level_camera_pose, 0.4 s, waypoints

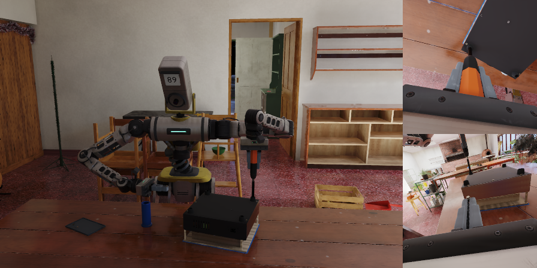R -169 568 1474, 96 0 -26, -26 0 -96, 2. L 216 429 1369, 1 100 -1, -100 1 7, 27. Base. Camera 702, 0 21 98, 100 1 0
R458642619596500474474500404002 L554607592501600499400501507027 B500500500

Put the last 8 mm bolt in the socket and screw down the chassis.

R458642619596500474474500404000 L553607592501600500400501507008
